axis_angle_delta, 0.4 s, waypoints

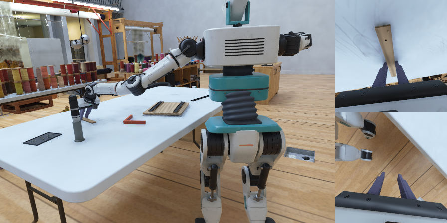R 394 -146 106, 0 1 -100, 100 6 0, 46. L 244 905 19, 41 49 -77, -76 65 0, 27. Base. Camera -1108 286 409, 96 6 -26, 5 -100 -5

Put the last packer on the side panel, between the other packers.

right position: 0.0 0.0 0.0
left position: 0.5 0.1 3.9; rotation: 0.56 0.35 -0.75 4.5; gripper: 1.2
base: 0.0 0.0 0.0
